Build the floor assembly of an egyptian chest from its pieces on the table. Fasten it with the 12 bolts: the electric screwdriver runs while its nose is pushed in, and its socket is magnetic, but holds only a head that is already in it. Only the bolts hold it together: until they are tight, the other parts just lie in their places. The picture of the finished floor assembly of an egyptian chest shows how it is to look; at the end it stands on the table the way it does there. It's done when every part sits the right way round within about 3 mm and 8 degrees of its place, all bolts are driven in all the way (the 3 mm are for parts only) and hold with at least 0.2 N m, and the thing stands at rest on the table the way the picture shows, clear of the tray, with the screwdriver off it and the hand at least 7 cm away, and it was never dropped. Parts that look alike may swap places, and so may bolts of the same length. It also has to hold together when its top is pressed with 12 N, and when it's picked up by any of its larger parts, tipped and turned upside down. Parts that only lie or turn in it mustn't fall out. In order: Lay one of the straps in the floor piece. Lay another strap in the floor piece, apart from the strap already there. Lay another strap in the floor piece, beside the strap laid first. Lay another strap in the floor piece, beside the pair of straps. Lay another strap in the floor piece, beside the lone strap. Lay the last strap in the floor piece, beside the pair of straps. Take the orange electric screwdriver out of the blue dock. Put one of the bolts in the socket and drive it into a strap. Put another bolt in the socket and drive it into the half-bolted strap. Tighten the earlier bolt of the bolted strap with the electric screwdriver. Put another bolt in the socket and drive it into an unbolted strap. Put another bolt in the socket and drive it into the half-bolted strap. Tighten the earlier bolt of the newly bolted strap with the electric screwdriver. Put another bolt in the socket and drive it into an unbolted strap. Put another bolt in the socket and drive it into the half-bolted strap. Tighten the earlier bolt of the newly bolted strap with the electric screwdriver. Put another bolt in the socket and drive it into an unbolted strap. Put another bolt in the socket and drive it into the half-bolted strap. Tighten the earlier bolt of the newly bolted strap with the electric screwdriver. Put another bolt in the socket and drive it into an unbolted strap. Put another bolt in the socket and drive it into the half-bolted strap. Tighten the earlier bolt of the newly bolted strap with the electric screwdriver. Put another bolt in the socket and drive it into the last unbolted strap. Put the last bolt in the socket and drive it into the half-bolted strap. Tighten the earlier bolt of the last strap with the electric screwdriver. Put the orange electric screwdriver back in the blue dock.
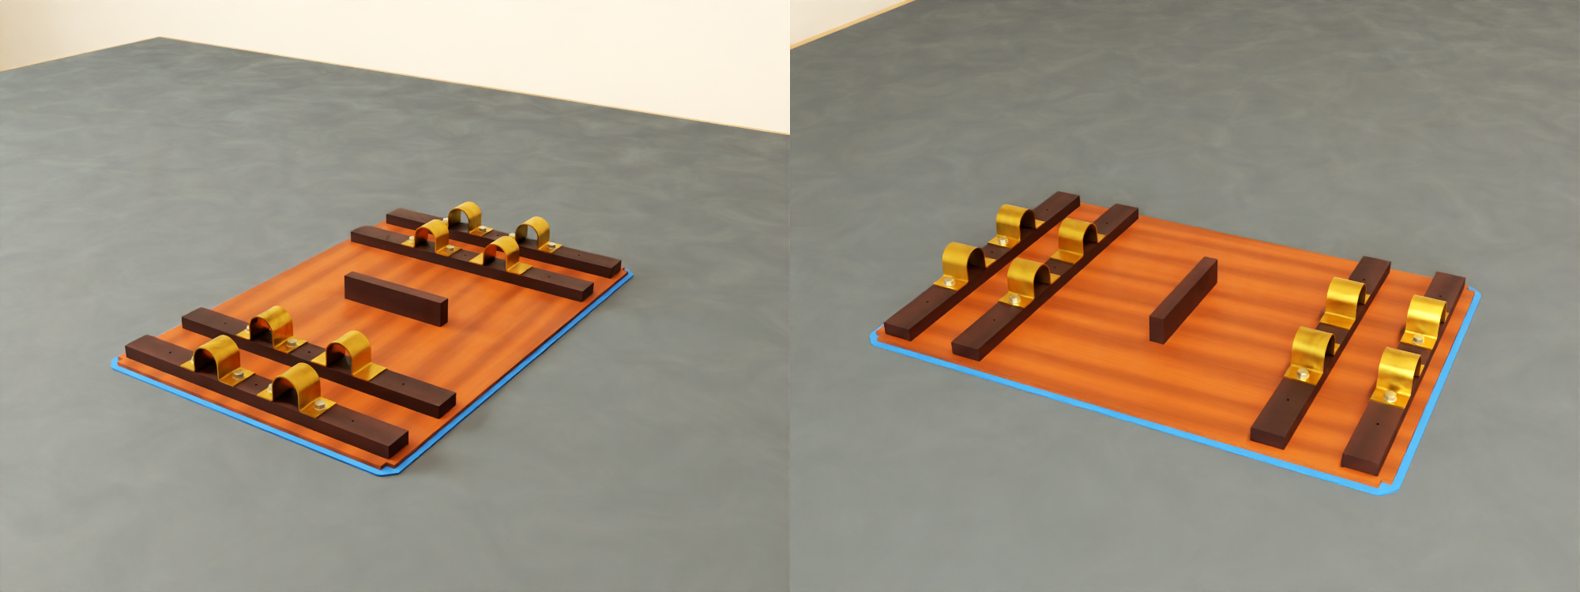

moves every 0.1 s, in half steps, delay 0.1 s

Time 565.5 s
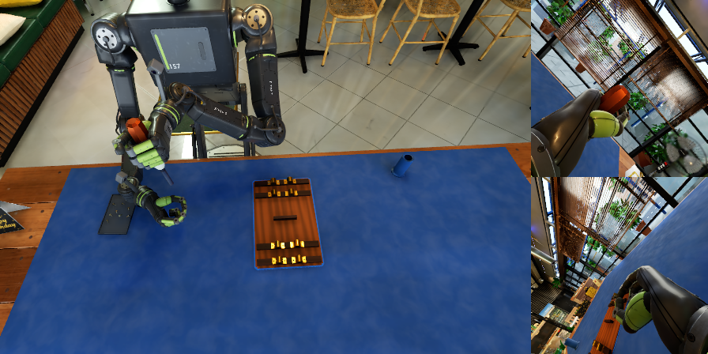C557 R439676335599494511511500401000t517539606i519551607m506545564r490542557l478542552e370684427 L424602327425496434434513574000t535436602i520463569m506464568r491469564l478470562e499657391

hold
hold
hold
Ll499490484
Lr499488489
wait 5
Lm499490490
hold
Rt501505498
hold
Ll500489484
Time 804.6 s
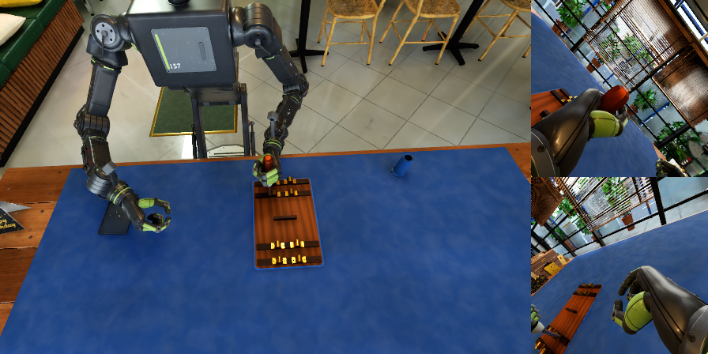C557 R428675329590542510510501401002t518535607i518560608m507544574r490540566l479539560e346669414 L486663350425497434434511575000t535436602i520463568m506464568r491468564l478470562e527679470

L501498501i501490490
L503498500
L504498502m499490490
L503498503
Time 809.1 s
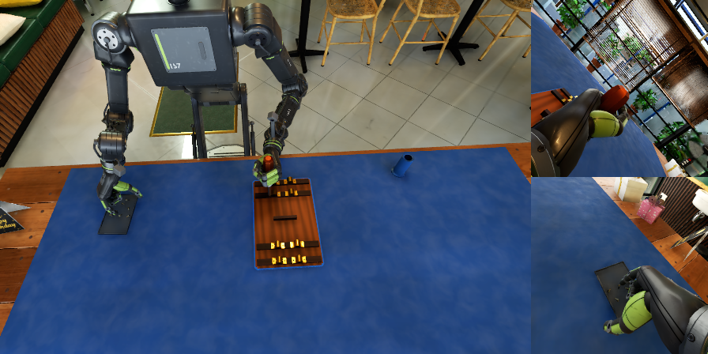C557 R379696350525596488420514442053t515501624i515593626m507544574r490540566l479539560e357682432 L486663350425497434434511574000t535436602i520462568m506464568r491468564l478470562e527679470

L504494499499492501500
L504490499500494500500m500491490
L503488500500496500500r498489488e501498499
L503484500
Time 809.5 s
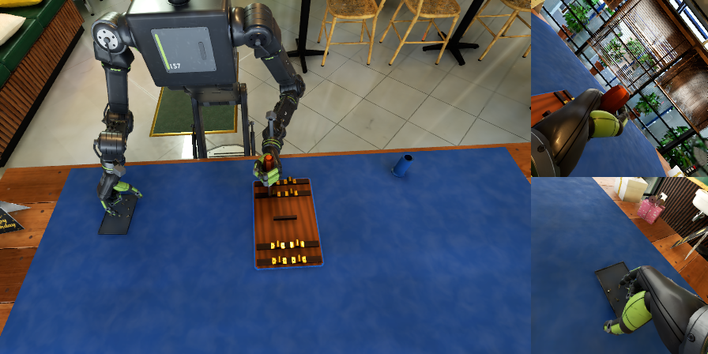C557 R379696350525596488420514442053t515501624i515593626m507544574r490540566l479539560e357682432 L487662349428497430430510571000t535436602i520462568m506464568r491468564l478470562e524680471

L501482504
R500500503 L500490503l500490484
hold
hold
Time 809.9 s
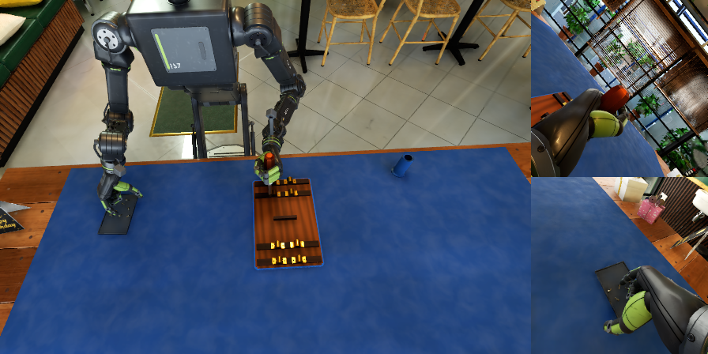C557 R379696350525596488420514442053t515501624i515593626m507544574r490540566l479539560e357682432 L487660349429496430430511571000t535436602i520462568m506464568r491468564l478470562e525680471

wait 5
Lr499489488
hold
Li502491489
hold
L499494501
L499490501501502499500
L500486503501506499500i501491489m499490490
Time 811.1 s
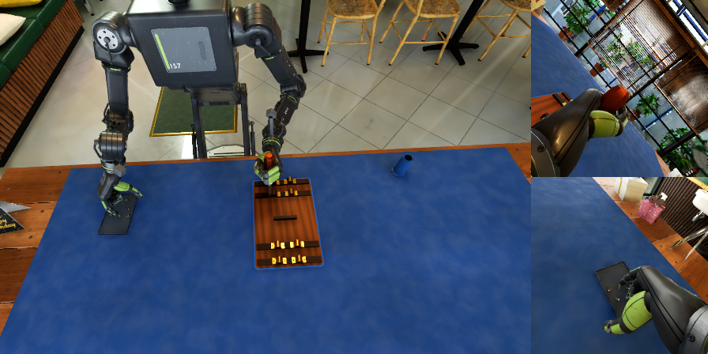C557 R379696350525596488420514442053t515500624i515593626m507544574r490540566l479539560e357682432 L487660349429496430430511571000t535436602i520463568m506464568r491468564l478470562e525680471

L503480503501508499500e541480491
L510480504501508499500e543478493
L520486503r499488489e537480498
L527494502499502499500e528482504
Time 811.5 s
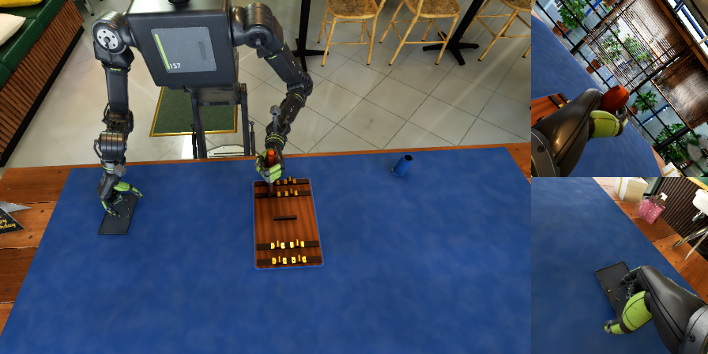C557 R379696350525596488420514442053t515501624i515593626m507544574r490540566l479539560e357682432 L488657350425496434434510574000t535436602i520463568m505464568r491468564l478470562e531677469

L530498502499502499500
L524504502
L514508500
L506512500m500490490
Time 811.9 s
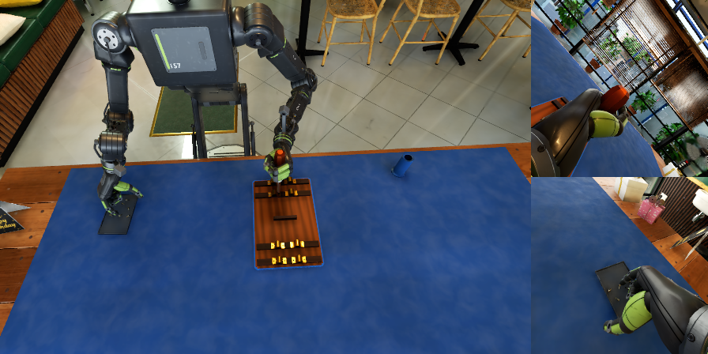C557 R379696350525596488420514442053t515501624i515593626m507544574r490540566l479539560e357682432 L494657350424496435435511575000t535436602i520463568m505464568r491468564l478470562e535674471

L501516501i501490489
L499514501
L497510500
L497508500
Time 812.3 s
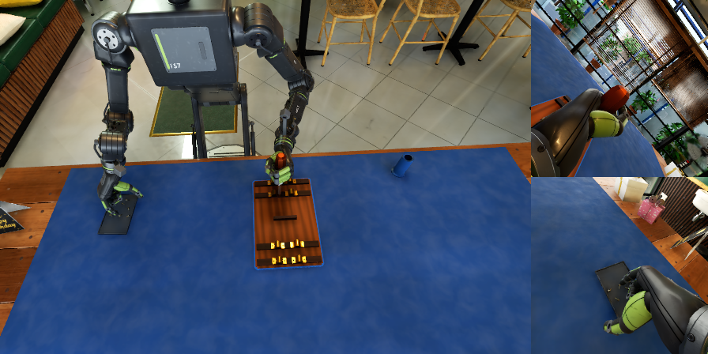C557 R379696350525596488420514442053t515501624i515593626m507544574r490540566l479539560e357682432 L494661350425496435435511575000t535436602i520463568m505464568r491468564l478470562e532676472

L497506500
L497506500r498489489
L499508499i500490490
hold
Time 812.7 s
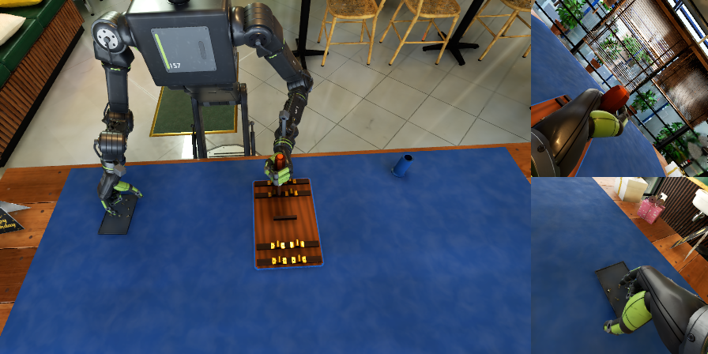C557 R379696350525596488420514442053t515501624i515593626m507544574r490540566l479539560e357682432 L494662350424496435435512575000t535436602i520463568m505464568r491468564l478470562e532676472

L501506499
L503506500
L503508503
hold
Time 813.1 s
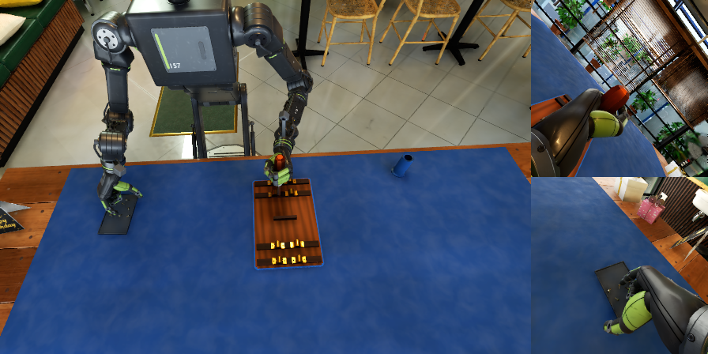C557 R379696350525596488420514442053t515501624i515593626m507544574r490540566l479539560e357682432 L494662350424496435435511575000t535436602i519462568m505464568r491468564l478470562e531676471

L501508501i501491489
L500508500
hold
L500506497
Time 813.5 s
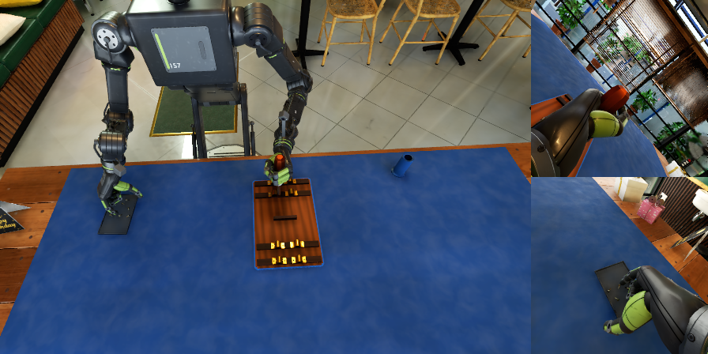C557 R379696350525596488420514442053t515501624i515593626m507544574r490540566l479539560e357682432 L494663350424497435435511575000t535436602i520463568m505464568r491468564l478470562e531676472

hold
hold
hold
L501506499i502491489
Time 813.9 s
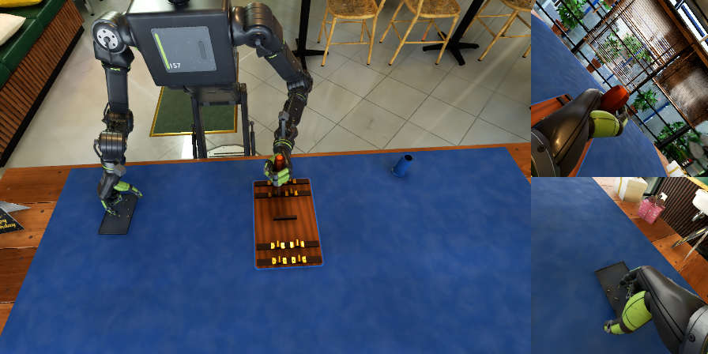C557 R379696350525596488420514442053t515501624i515593626m507544574r490540566l479539560e357682432 L494663350425497434435511575000t535436602i520462568m505464568r491468564l478470562e531676472

L503506500
hold
L501506499
hold
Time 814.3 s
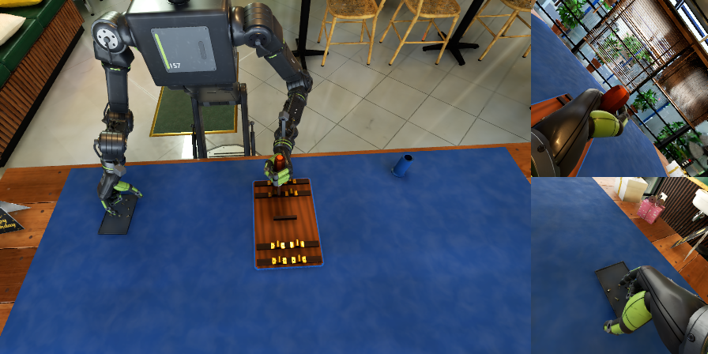C557 R379696350525596488420514442053t515501624i515593626m507544574r490540566l479539560e357682432 L494663350425497434435511575000t535436602i520463568m505464568r491468564l478470562e531676472

L501506499
hold
Li501490490
hold
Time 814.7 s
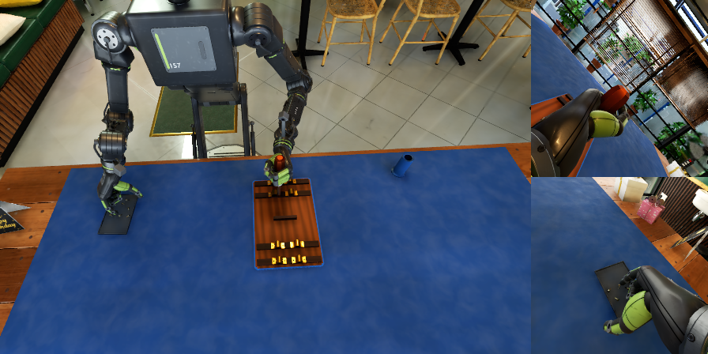C557 R379696350525596488420514442053t515501624i515593626m507544574r490540566l479539560e357682432 L494663350425497434434511575000t535436602i520463568m505464568r491468564l478470562e531676472

hold
hold
Lr499489489
Li500491489
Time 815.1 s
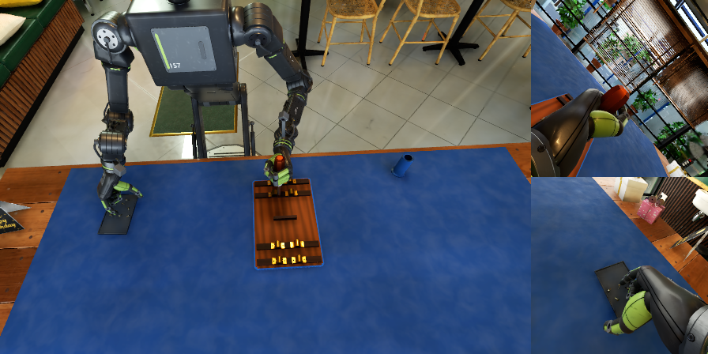C557 R379696350525596488420514442053t515501624i515593626m507544574r490540566l479539560e357682432 L494663350425497434435511575000t535436602i520462568m505464568r491468564l478470562e531676472

hold
hold
hold
hold
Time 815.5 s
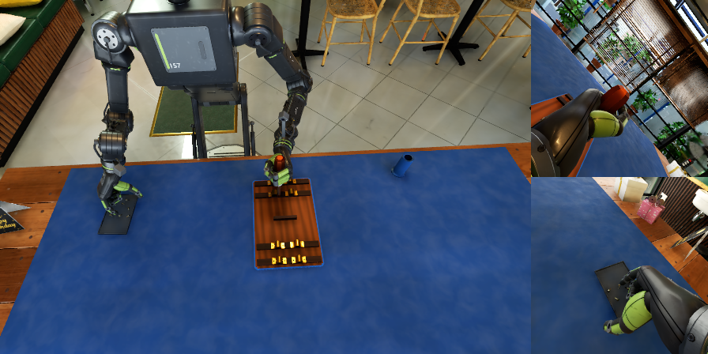C557 R379696350525596488420514442053t515501624i515593626m507544574r490540566l479539560e357682432 L494663350425497434435511575000t535436602i520462568m505464568r491468564l478470562e531676472

hold
hold
hold
L503504500499498501500i501491489
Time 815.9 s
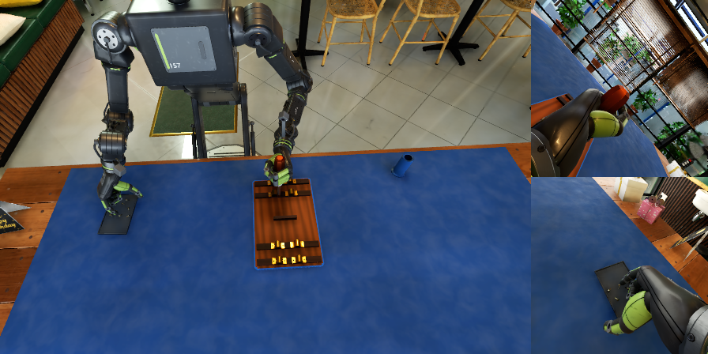C557 R379696350525596488420514442053t515501624i515593626m507544574r490540566l479539560e357682432 L494663350425497434435511575000t535436602i520462568m505464568r491468564l478470562e531676472

L503502500499496501500
L504500499499494501500
L504496499501492501500
L504492499500494500500
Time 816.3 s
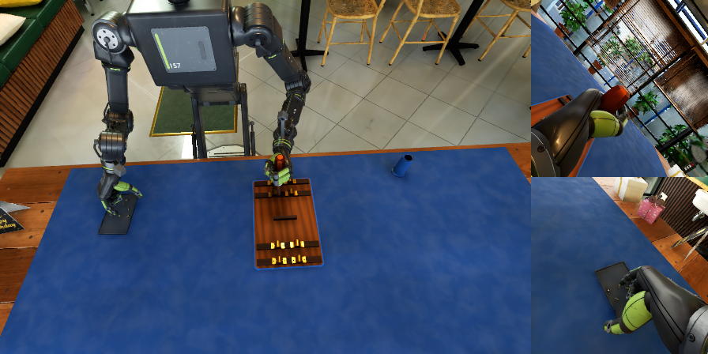C557 R379696350525596488420514442053t515501624i515593626m507544574r490540566l479539560e357682432 L494663350427497432432511573000t535436602i520463568m505464568r491468564l478470562e529677472

L503488500500496500500
L501484501500496500500
L500484503
hold
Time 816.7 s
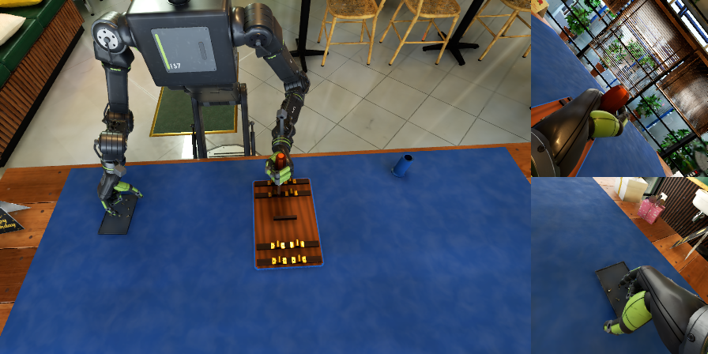C557 R379696350525596488420514442053t515501624i515593626m507544574r490540566l479539560e357682432 L495661349429496430430510570000t535436602i520463568m505464568r491468564l478470562e528678472

hold
Lr499489488
hold
hold
hold
Li502490490
hold
hold
hold
Ll500489485
Lr498489489
Li501490490
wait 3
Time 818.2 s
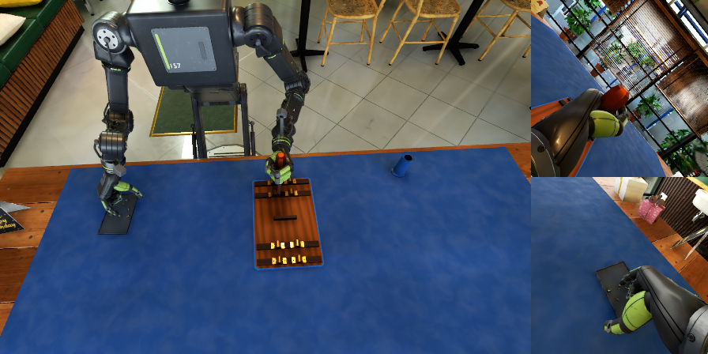C557 R379696350525596488420514442053t515501624i515593626m507544574r490540566l479539560e357682432 L495660349429496430430511570000t535436602i520463568m505464568r491468564l478470562e529677472

hold
Ll499490485
hold
hold
hold
hold
hold
Li501491489
hold
hold
hold
Lr499488489
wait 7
Li500490490
hold
hold
hold
Lm500491489
Li501491489
Ll500489484
hold
hold
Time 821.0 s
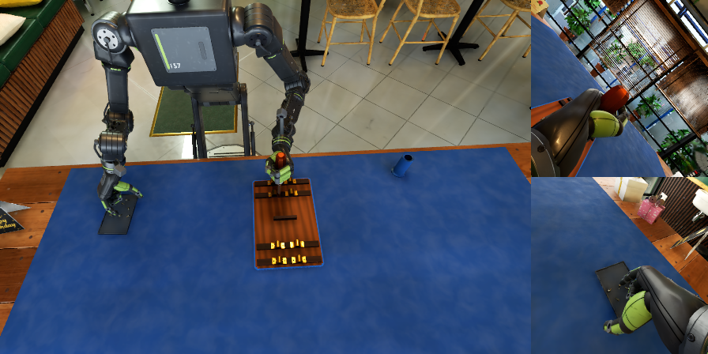C557 R379696350525596488420514442053t515501624i515593626m507544574r490540566l479539560e357682432 L495660349429496430430511570000t535436602i519462568m506464568r491468564l478470562e529677472

hold
Lm500490490
Li502491489
hold
hold
hold
hold
hold
hold
Li501490490r499489488
hold
hold
hold
hold
hold
Lr498489489
hold
hold
Ll499490485
Li500490489
hold
hold
hold
hold
Lm499490491
Li501491489
hold
Ll500490484
Li502490489m500490490
hold
Lr499488489
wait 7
R499500501
R494504506
R491510508 Li501490490m500490490
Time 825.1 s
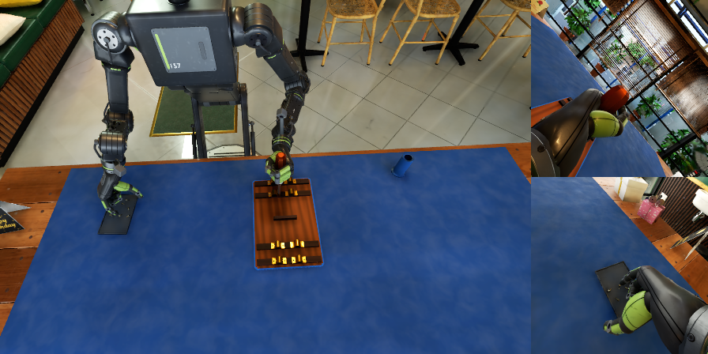C557 R379696350525596488420514442053t515501624i515593626m507544574r490540566l479539560e357682432 L495660349429496430430511570000t535436602i520463568m505464568r491468564l478470562e529677472

R490514510
R491516508
R494512503
R500506497
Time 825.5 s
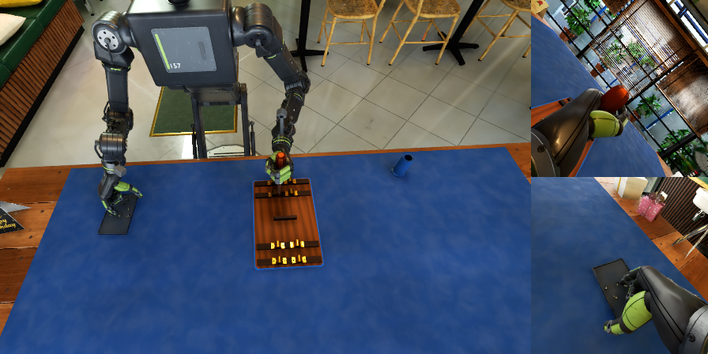C557 R378700352525596488420514442053t515501624i515593626m507544574r490540566l479539560e356682436 L495660349429496430430511570000t535436602i520462568m505464568r491468564l478470562e529677472

R504500493
R507498490
R507498490
R509500492
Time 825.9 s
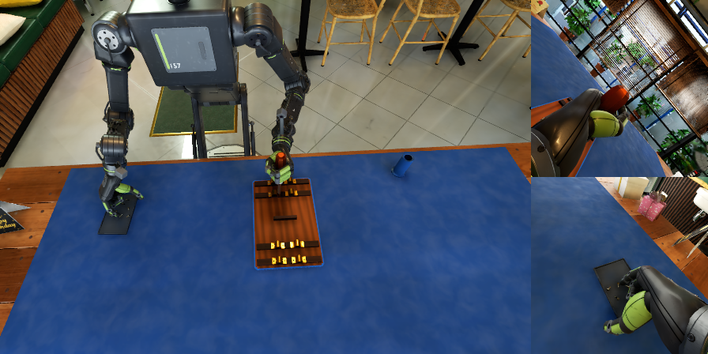C557 R379700350525596488420514442053t515501624i515593626m507544574r490540566l479539560e357682434 L495660349429496430430511570000t535436602i520462568m505464568r491468564l478470562e529677472

R509498495
R506496497
R503492500
R500488500t501504499i500495497
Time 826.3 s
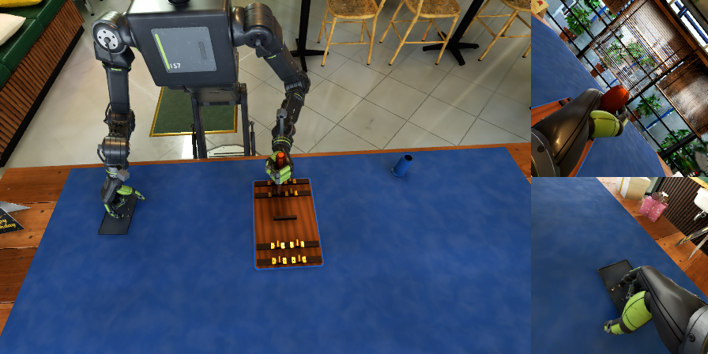C557 R380700349525596488420514442053t515501624i515593626m507544574r490540566l479539560e358682433 L495660349429496430430511570000t535436602i520462568m505464568r491468564l478470562e529677472

R497484500500502500500t501510493i500488487e495496489 Li501491489r499489488
R496484498499506501500t501514484i501487483
R493490498497510506500t500510484i501490486
R490498496496512507500t501509489i501490494
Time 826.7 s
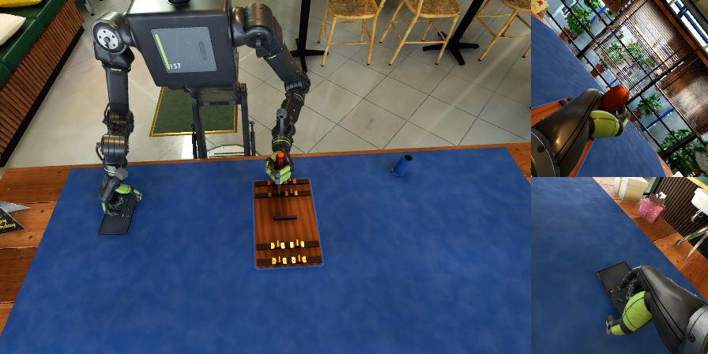C557 R380697349525596487418513444035t516512617i516580614m507544574r490540566l479539560e358682431 L495660349429496430430511570000t535436602i520463568m505464568r491468564l478470562e529677472

R489504494496512507500t501515496i501490499
R489506494497512506500t501513499i501488500
R487510495497514506500i502488500 Ll500489484
R487512495496514507500i501495500
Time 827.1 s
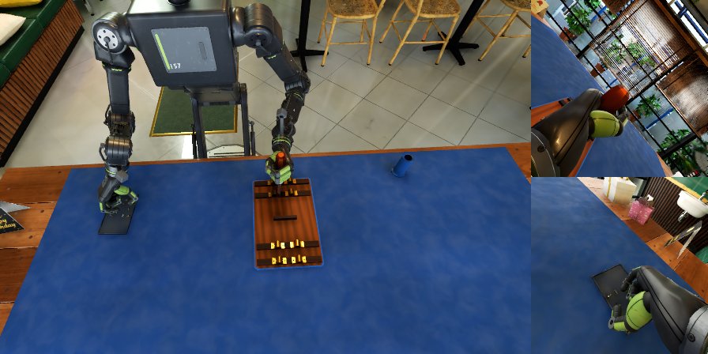C557 R378698347518597483413508451014t517527607i517568608m507544574r490540566l479539560e359682431 L495660349429496430430511570000t535436602i520463568m505464568r491468564l478470562e529677472

R490514496496514507500t500502500i500496500
R490516496496512507500t500505500i500498500
R492512497497508506500t500499499i501494498l500500499
R493510498498506504500t501508495i502488494m500500497r500500498l500500498
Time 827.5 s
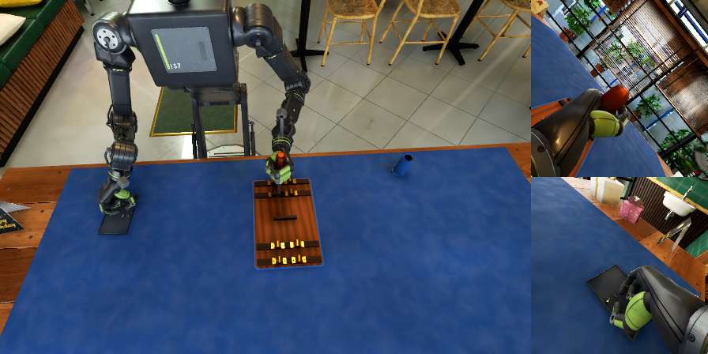C557 R375701346512597478408502460005t517532607i518560608m507544574r490540566l479539560e361683431 L495660349429496430430511570000t535436602i520463568m505464568r491468564l479470562e529677472

Rt502515491i503483489r500500497l501500497 Lr498489489
Ri503488493m500500497
Rt499497503i498509505m499500502r500500502l500500501 Lm500491489
Rr500500502
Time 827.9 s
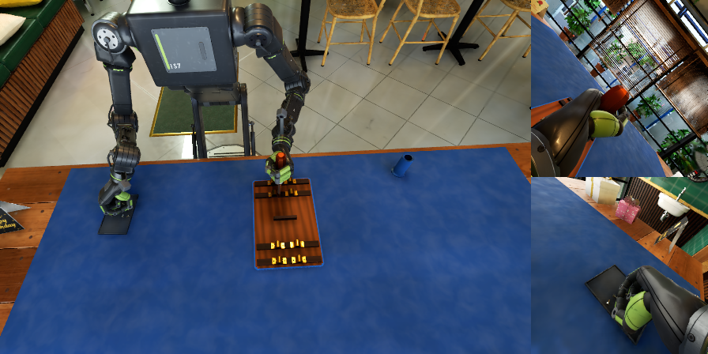C557 R374703345509597477407500462000t518539603i520550604m507544571r490540563l479540557e361683431 L495660349429496430430511570000t535436602i520463568m505464568r491468564l479470562e529677472

Rt500496503m500500502r500500502
Rm500500502r500500501l500500501
Rt500499501m500500501 Lm500490490
hold
